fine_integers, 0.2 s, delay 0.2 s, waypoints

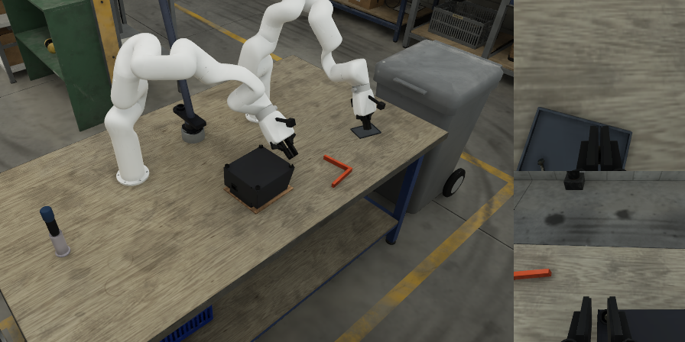R 498 93 171, 77 5 -63, 5 -100 -2, 14. L 475 593 56, 45 -8 -89, -4 -100 7, 2. Camera 1377 -847 1172, -57 50 -65, 66 75 1
49806,9316,17147,-27998,-582,-13314,1434,47512,59328,5633,29795,-370,7082,180

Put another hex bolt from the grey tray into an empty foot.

44409,12626,22050,-26081,-3151,-15524,1934,46901,50786,9231,27561,-4,5529,40
